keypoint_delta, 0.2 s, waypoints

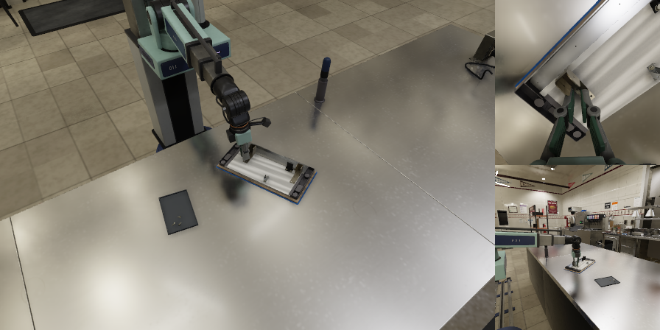R -16 852 817, 11 99 1, 34 -3 -94, 10. Base. Camera 1647, -1 74 67, 100 1 0

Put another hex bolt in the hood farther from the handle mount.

R500500500499500504502500496
